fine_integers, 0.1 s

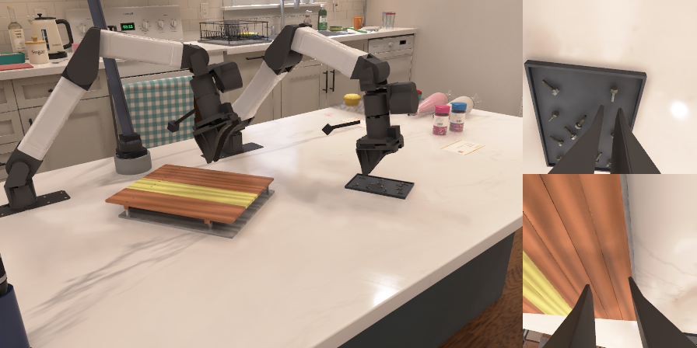R 258 109 837, 45 4 -89, -51 83 -22, 32. L 486 425 789, 16 4 -99, -29 96 -1, 12. Camera 1176 -420 1209, -75 55 -37, 60 80 -3
25762,10852,83663,-7859,25599,-1331,3243,48601,42549,78866,-4303,29407,264,1200

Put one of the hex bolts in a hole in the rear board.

25758,10855,83657,-7889,25599,-1343,3243,48658,42526,78747,-4879,29284,316,1200
